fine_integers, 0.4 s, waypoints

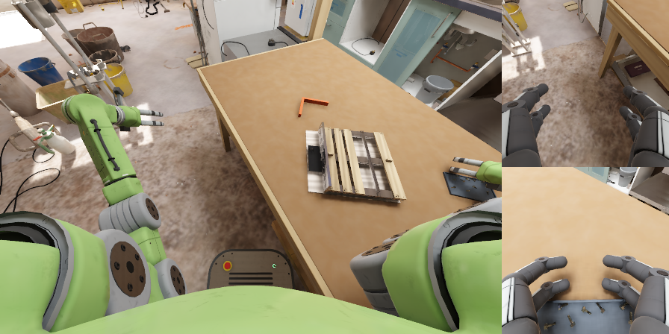R 453 -823 775, 68 -20 -70, -29 -96 0, 46, tips 18 -31 131, 18 31 131, -18 31 130, -18 -31 130. L 631 427 849, 67 1 -74, 2 -100 0, 112, tips 18 64 146, 18 -64 147, -18 -64 146, -18 64 147. Base. Head 0 58. Camera 101 -1 1338, 53 0 -85, 0 -100 0
45337,-82317,77485,27734,-4067,11544,4639,1842,-3120,13074,1842,3118,13114,-1842,3088,13023,-1842,-3105,13050,63105,42666,84882,-29235,-314,-11345,11186,1838,6412,14647,1842,-6373,14664,-1842,-6436,14641,-1842,6425,14686,0,0,0,-3,10106

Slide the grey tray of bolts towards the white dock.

45195,-82182,76918,27789,-4063,11397,4584,1842,-3065,13076,1842,3125,13107,-1842,3138,13101,-1842,-3129,13072,63119,42665,84880,-29228,-355,-11383,11204,1839,6406,14650,1842,-6406,14656,-1842,-6422,14641,-1842,6433,14687,-2,3,6,2,10108
